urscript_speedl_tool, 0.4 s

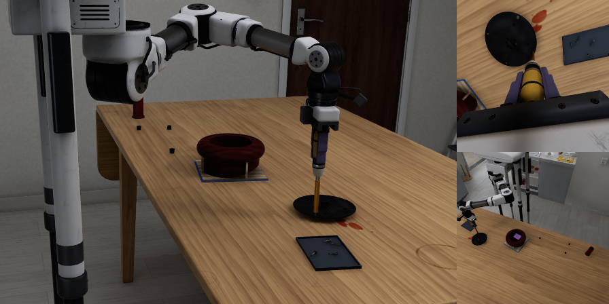R 217 425 1385, 0 100 1, 16 1 -99, 29. Base. Camera 1347, 1 29 96, 100 -3 0

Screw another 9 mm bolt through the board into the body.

speedl(in_tool([-0.019, 0.001, -0.025, 0.00, 0.00, 0.00]), a=5)
rq_move(216)
set_base([0.000, 0.000, 0.000])
